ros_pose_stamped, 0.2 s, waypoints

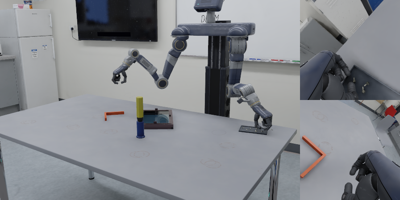R 423 -489 188, 0 0 -100, 82 -57 -1, 8, tips 17 30 107, 18 63 108, 7 43 74, -10 40 66, -21 39 60. L 332 473 13, 2 6 -100, -28 -96 -6, 6, tips 17 -31 106, 18 -62 108, 6 -44 74, -10 -40 66, -22 -39 59. Base. Camera 1988 941 602, -78 -58 -24, -59 80 -2
right_pose: {position: {x: 0.4227, y: -0.4889, z: 0.1879}, orientation: {x: -0.887, y: -0.462, z: 0.001, w: 0.002}}
right_gripper: {position: 0.0083}
right_thumb: {thumb_x: 0.0172, thumb_y: 0.0301, thumb_z: 0.1065}
right_index: {index_x: 0.0178, index_y: 0.0633, index_z: 0.1081}
right_middle: {middle_x: 0.0067, middle_y: 0.0434, middle_z: 0.0738}
right_ring: {ring_x: -0.0102, ring_y: 0.0401, ring_z: 0.0660}
right_little: {little_x: -0.0213, little_y: 0.0389, little_z: 0.0597}
left_pose: {position: {x: 0.3323, y: 0.4729, z: 0.0132}, orientation: {x: -0.990, y: 0.141, z: -0.005, w: 0.031}}
left_gripper: {position: 0.0064}
left_thumb: {thumb_x: 0.0174, thumb_y: -0.0312, thumb_z: 0.1065}
left_index: {index_x: 0.0179, index_y: -0.0616, index_z: 0.1075}
left_middle: {middle_x: 0.0063, middle_y: -0.0436, middle_z: 0.0742}
left_ring: {ring_x: -0.0098, ring_y: -0.0401, ring_z: 0.0658}
left_little: {little_x: -0.0216, little_y: -0.0392, little_z: 0.0591}
base: {forward: 0.0000, left: 0.0000, turn_left: 0.000}

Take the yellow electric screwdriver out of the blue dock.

right_pose: {position: {x: 0.4224, y: -0.4891, z: 0.1879}, orientation: {x: -0.887, y: -0.462, z: 0.002, w: 0.002}}
right_thumb: {thumb_x: 0.0171, thumb_y: 0.0299, thumb_z: 0.1066}
right_middle: {middle_x: 0.0067, middle_y: 0.0434, middle_z: 0.0740}
right_ring: {ring_x: -0.0102, ring_y: 0.0402, ring_z: 0.0660}
right_little: {little_x: -0.0211, little_y: 0.0388, little_z: 0.0597}
left_pose: {position: {x: 0.3283, y: 0.4758, z: 0.0380}, orientation: {x: -0.980, y: 0.197, z: -0.002, w: 0.030}}
left_gripper: {position: 0.0026}
left_thumb: {thumb_x: 0.0174, thumb_y: -0.0342, thumb_z: 0.1055}
left_index: {index_x: 0.0179, index_y: -0.0596, index_z: 0.1065}
left_middle: {middle_x: 0.0063, middle_y: -0.0436, middle_z: 0.0712}
left_ring: {ring_x: -0.0098, ring_y: -0.0401, ring_z: 0.0628}
left_little: {little_x: -0.0206, little_y: -0.0392, little_z: 0.0571}
base: {forward: 0.0000, left: 0.0001, turn_left: 0.000}
